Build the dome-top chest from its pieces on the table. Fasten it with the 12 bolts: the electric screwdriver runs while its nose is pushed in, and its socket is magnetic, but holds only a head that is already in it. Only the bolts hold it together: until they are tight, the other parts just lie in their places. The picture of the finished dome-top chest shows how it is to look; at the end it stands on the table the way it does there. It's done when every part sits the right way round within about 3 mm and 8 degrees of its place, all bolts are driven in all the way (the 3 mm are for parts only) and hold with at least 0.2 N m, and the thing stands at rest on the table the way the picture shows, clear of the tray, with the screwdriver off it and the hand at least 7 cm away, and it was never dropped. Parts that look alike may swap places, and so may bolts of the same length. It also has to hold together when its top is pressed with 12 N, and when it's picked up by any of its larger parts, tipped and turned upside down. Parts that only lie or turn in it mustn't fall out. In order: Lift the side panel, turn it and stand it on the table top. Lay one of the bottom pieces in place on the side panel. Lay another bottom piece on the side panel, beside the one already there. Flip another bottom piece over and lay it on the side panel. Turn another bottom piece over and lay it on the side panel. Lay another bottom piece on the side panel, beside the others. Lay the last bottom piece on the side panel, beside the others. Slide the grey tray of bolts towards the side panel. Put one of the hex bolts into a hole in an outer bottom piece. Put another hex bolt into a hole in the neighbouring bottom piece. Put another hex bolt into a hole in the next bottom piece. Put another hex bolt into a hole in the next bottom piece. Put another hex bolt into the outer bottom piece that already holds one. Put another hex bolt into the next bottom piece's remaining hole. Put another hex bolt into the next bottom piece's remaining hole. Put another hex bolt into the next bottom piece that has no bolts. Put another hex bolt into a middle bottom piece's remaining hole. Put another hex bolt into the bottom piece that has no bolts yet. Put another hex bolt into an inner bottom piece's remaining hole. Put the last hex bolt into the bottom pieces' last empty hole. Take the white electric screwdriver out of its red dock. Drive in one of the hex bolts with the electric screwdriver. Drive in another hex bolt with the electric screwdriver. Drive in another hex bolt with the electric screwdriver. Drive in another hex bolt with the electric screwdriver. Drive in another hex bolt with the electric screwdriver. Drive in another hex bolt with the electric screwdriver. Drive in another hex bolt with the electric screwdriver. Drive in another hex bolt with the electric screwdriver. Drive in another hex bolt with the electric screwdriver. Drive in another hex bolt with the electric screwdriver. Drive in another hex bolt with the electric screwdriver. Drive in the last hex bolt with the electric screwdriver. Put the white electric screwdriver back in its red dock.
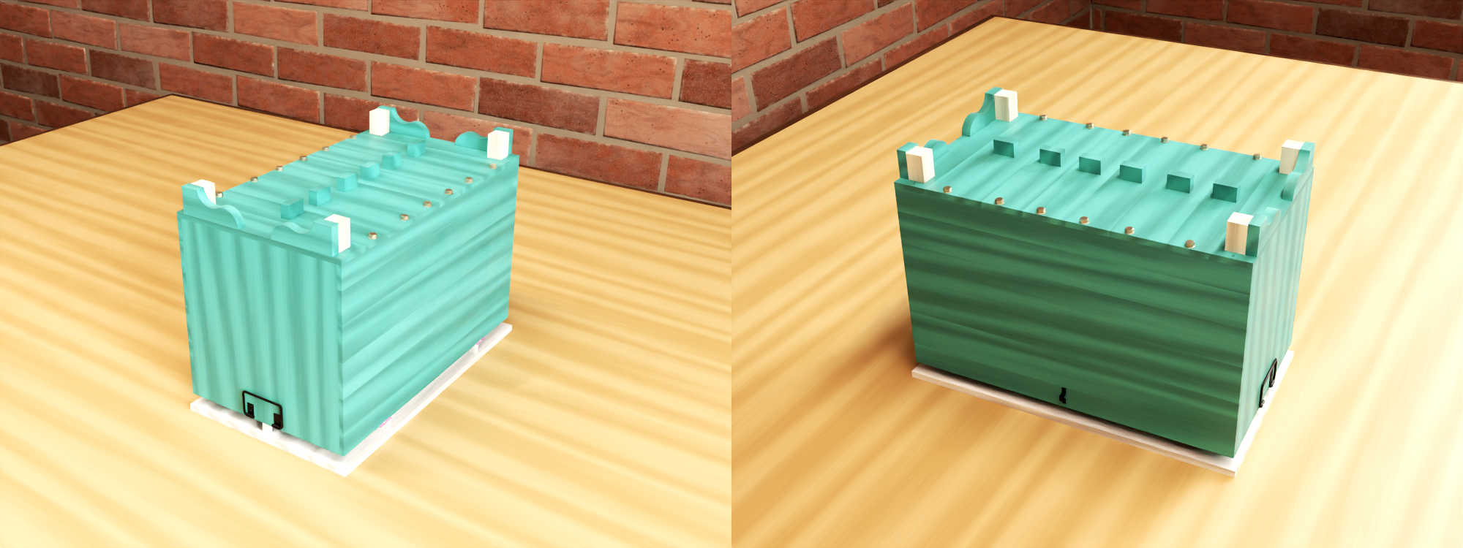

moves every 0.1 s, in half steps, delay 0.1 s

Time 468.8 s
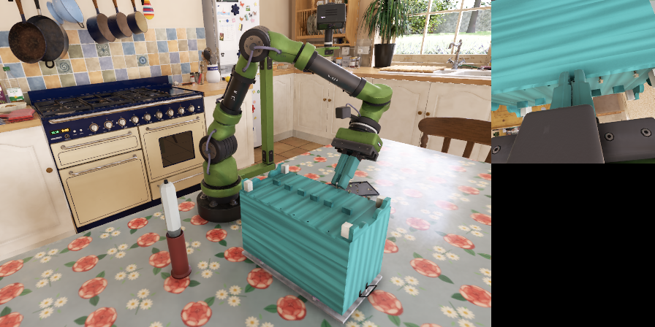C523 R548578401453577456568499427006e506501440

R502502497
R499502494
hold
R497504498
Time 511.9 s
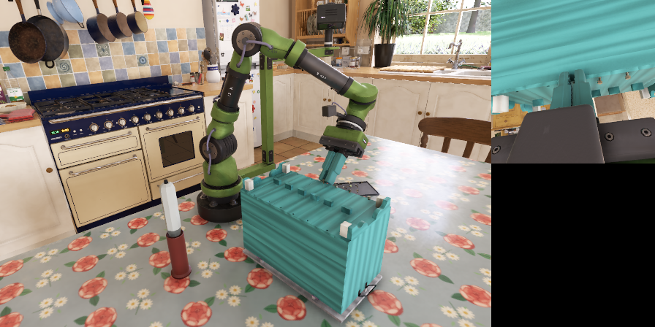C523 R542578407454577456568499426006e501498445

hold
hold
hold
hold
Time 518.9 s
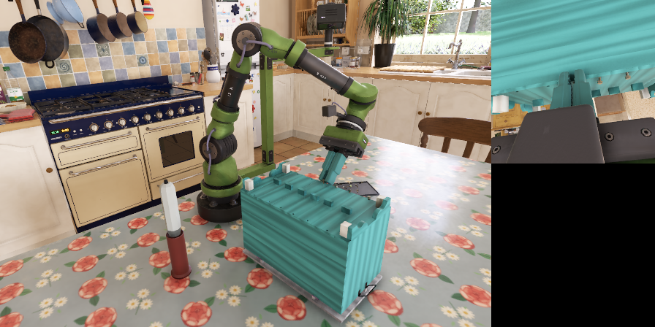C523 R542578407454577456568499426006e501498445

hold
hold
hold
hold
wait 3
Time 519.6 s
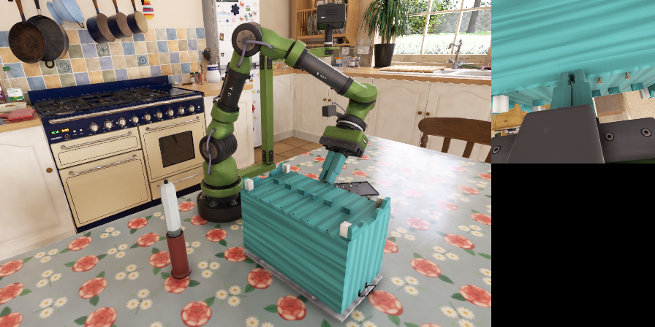C523 R542578407454577456568499426006e501498445

hold
hold
hold
hold
hold
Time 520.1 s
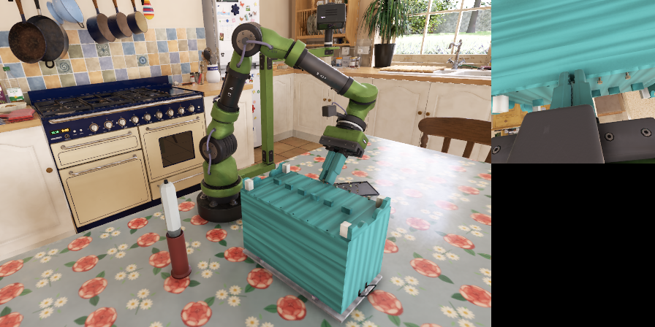C523 R542578407454577456568499426006e501498445

hold
hold
hold
hold
hold
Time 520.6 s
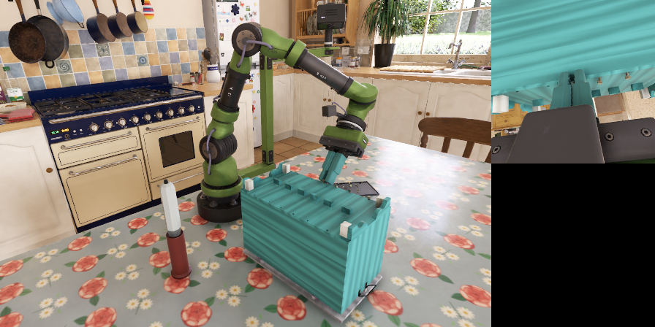C523 R542578407454577456568499426006e501498445

hold
hold
hold
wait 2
R500500500500500500514
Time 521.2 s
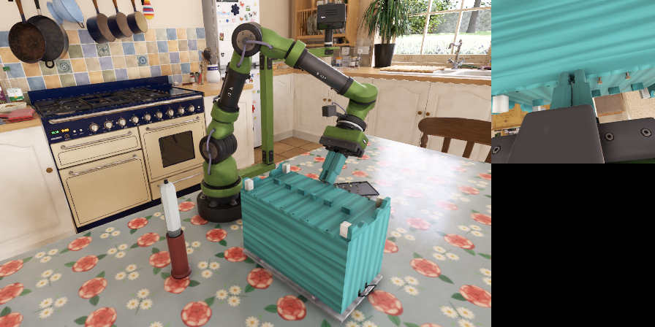C523 R542578407454577456568499426006e501498445

R500500500500500500504
hold
hold
hold
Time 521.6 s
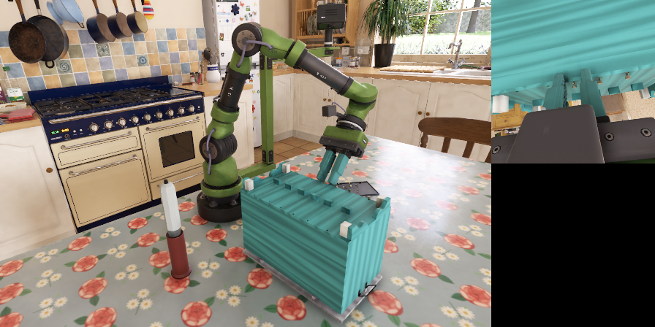C523 R542578407454577456568499427012e501498445

hold
hold
hold
hold
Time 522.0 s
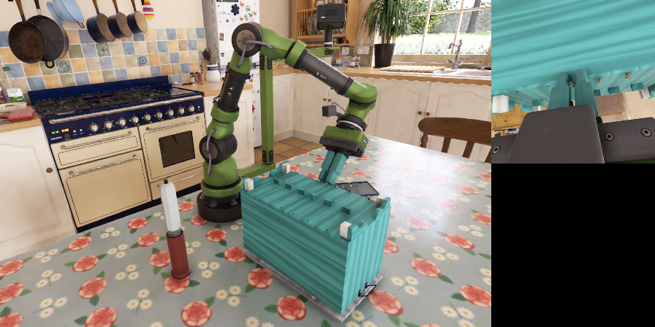C523 R542578407454577456568499427010e501498445

hold
hold
hold
hold
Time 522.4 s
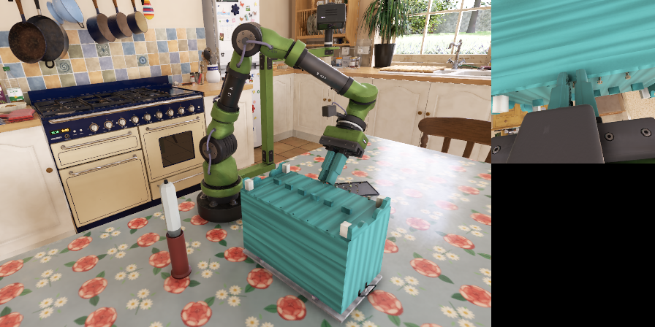C523 R542578407454577456568499427010e501498445

R500498500
R505482504
R512462511
R524444525492502494500
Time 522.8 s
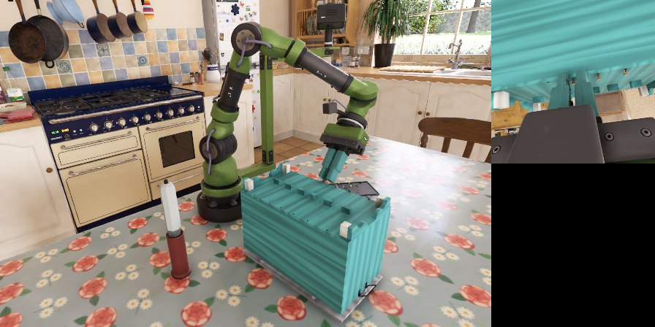C523 R543576408454577456568499426010e501498445

R536438539485504487500
R544454552475510477500
R547482557467514471500
R546504559464514464500
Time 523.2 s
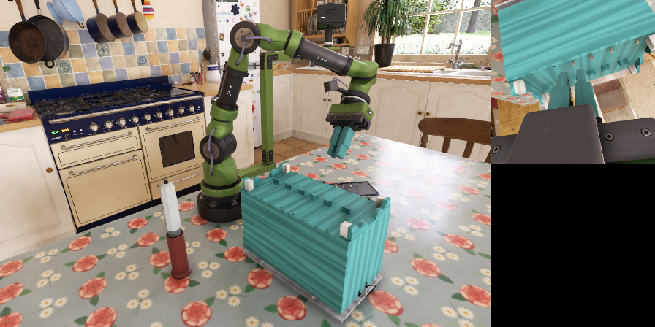C523 R551565417461576448562480425010e500497449

R545516557468514462500
R540524557472514460500
R540530557476514458500
R540536557480514456500
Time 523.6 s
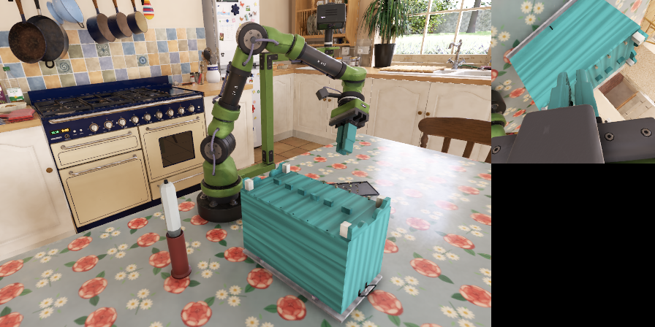C523 R560569429476571434544448427010e503497453

R537540557484514454500
R536540556490514453500
R534542555493514452500
R534542555498512452500
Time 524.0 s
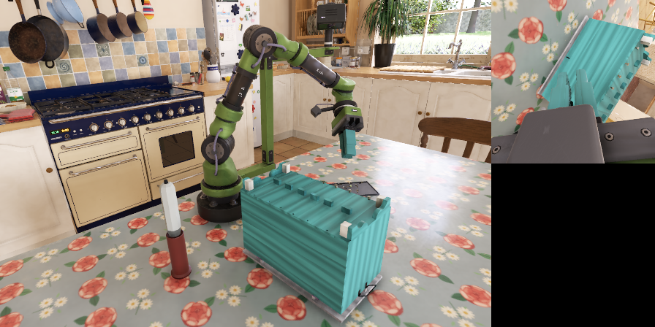C523 R568577442493570429515430430010e508499456

R530542557504512451500
R527542557509514450500
R527544557514514451500
R526542556518512451500
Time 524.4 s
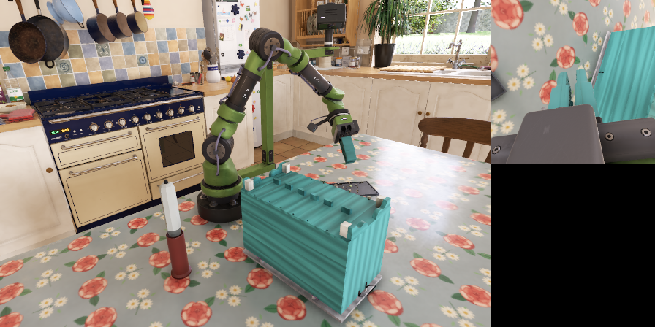C523 R575588456514572432480435427010e513502459

R523540557521512454500
R519538559526514455500e511506498
R518540560529514457500
R515540558530514460500
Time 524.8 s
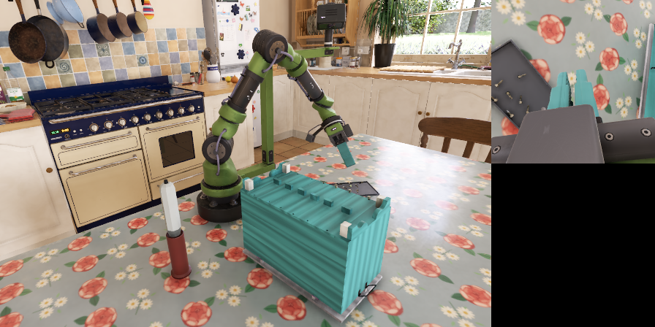C523 R579595467530576442457456421010e515503459

R513542557531514461500
R511548553532514464500
R508552543530514470500
R506552526523510479500
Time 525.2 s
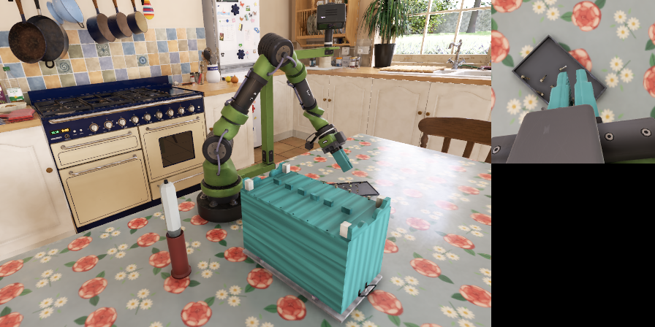C523 R581605478546577455441488420010e519505461

R503546510514508488500
R500528503506504495500
hold
R500500500
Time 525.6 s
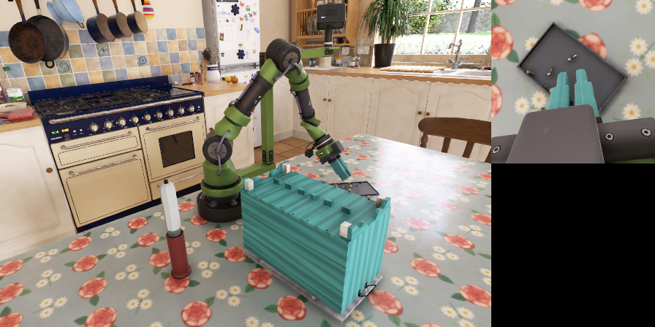C523 R582613481550577460437500422010e524509462

hold
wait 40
R500504500
R500514500
R500524500500498500500
